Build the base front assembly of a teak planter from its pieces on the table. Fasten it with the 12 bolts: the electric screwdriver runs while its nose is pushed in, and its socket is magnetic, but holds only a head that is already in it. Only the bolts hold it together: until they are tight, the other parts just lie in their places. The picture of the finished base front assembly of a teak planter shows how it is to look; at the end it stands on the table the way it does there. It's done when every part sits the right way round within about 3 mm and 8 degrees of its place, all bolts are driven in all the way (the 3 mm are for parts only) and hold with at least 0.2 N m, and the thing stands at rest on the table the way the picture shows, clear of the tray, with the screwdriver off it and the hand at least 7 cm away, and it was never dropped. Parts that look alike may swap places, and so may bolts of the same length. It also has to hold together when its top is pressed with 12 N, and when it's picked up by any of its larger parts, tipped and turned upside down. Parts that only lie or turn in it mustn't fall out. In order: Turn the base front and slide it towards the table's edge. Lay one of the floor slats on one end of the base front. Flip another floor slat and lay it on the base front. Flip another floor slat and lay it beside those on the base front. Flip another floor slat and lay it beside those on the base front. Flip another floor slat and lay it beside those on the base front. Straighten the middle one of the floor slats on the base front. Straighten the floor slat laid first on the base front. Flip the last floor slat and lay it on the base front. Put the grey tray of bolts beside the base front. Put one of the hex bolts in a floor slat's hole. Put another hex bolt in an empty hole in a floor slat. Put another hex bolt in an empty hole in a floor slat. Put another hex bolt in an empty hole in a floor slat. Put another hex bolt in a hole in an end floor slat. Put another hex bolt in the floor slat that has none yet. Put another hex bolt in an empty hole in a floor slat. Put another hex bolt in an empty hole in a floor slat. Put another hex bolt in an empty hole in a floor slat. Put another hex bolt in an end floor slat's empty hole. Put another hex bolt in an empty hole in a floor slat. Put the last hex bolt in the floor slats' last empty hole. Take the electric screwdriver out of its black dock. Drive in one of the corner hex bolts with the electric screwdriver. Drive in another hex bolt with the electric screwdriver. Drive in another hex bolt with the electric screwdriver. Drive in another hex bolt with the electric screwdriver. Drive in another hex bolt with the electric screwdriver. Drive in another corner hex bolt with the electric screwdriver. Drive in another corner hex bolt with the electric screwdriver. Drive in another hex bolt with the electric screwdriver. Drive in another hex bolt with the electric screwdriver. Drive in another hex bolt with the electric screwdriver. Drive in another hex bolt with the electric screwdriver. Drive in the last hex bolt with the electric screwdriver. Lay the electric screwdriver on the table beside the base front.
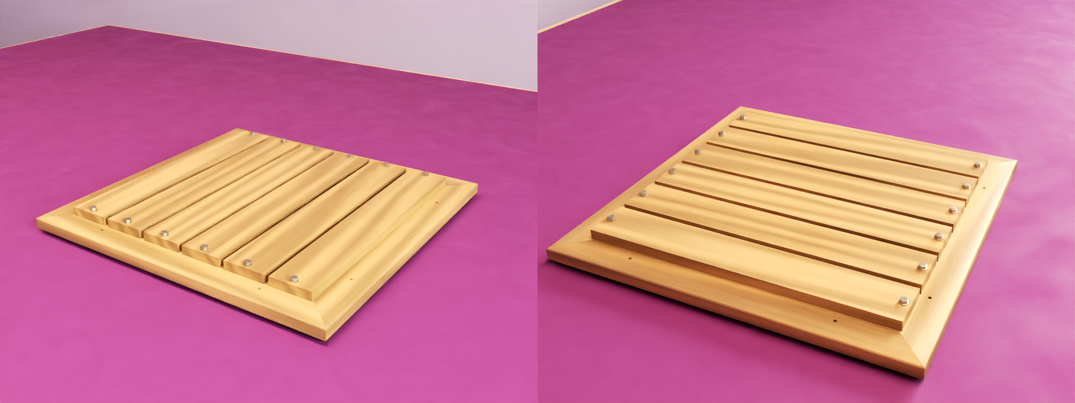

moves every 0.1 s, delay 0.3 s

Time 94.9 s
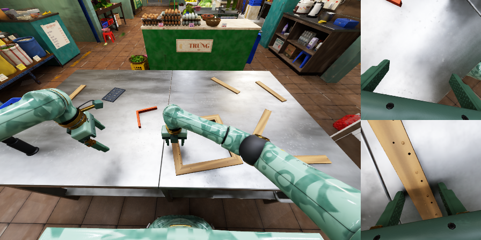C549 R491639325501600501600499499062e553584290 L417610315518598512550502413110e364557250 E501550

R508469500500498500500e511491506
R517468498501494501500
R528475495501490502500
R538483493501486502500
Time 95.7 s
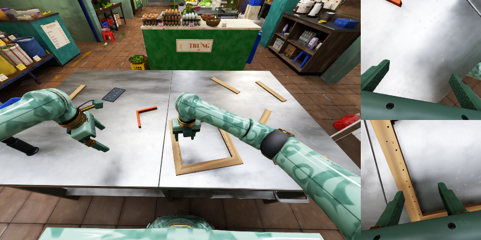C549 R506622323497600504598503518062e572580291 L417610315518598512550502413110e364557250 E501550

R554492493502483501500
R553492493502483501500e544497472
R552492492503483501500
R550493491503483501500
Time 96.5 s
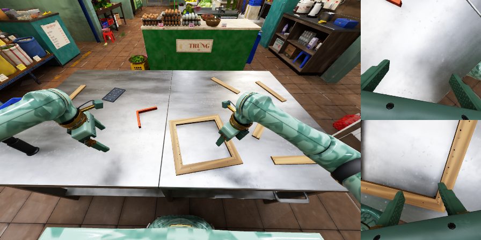C549 R546615318488599508579504561062e607578273 L417610315518597513550502413110e364557250 E501550

R548490494504485500500
R542493495503487500500
R530495497502490500500
R517497498501494500500
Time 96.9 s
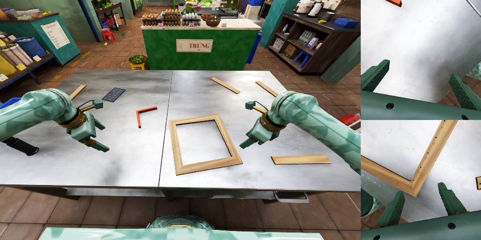C549 R569610315483598511560502580062e624570254 L417610315518597513550502413110e364557250 E501550

R508499499
hold
hold
hold
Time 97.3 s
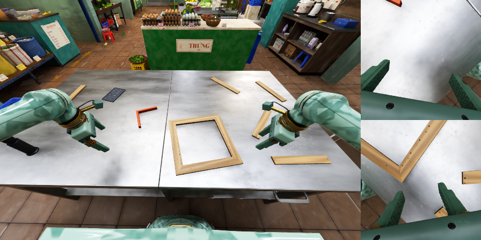C549 R578609314481598511552500586062e628566248 L417610315518598512550502413110e364557250 E501550

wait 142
R498500501500501500508
R495502506499505500500
R491504512497511499500
R485505519495519498500e483515529
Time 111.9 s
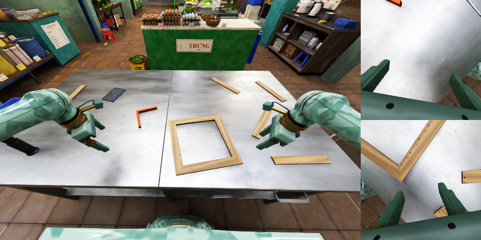C549 R578609314482598511552500585070e628566248 L417610315518598512550502413110e364557250 E501550

R480505524494525497500
R477506527494527496500
R476507528494529495500
R474509528494530495500
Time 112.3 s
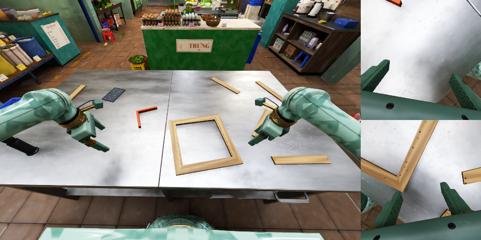C549 R572611321486599508572504569070e621571259 L417610315518598512550502413110e364557250 E501550

R473511527495530495500
R478514523497525496500
R485515517498517497500e476508517
R493513508499509498500
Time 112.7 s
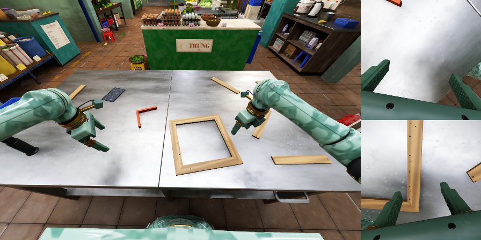C549 R563615332496600504593503538070e612572272 L417610315518598512550502413110e364557250 E501550

R498509503
R500504500
hold
hold
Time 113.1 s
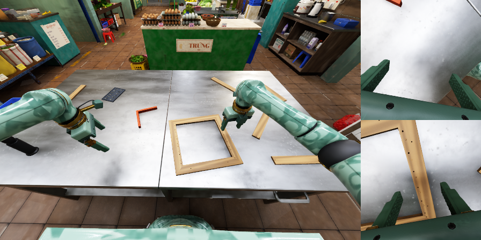C549 R558621337501600501599499517070e601575281 L417610315518598512550502413110e364557250 E501550

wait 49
R500500500
R500504500
R499508500
R499515500
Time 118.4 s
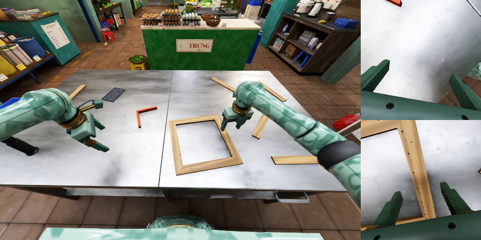C549 R558621337501600501599499517070e601575280 L417610315518598512550502413110e364557250 E501550

R499521500
R499525500
R500525499
R500521498
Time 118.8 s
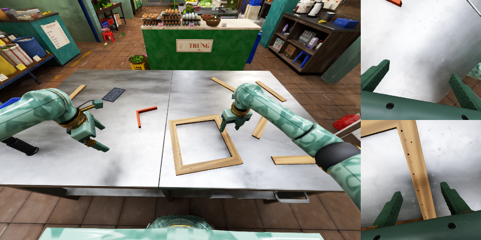C549 R558625338501600501599499517070e600577280 L417610315518598512550502413110e364557250 E501550

R499516498
R499511499
R500507500
R501503500
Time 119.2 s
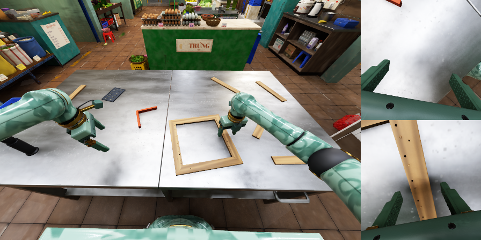C549 R557636337501600501599499517070e597583278 L417610315518598512550502413110e364557250 E501550

hold
hold
R500500500500500500460
R500500500500500500460
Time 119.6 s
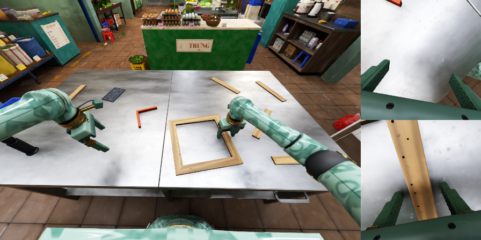C549 R557639337501600501599499517070e597584277 L417610315518598512550502413110e364557250 E501550

R500499500500500500460
R500499499500500500460
hold
hold
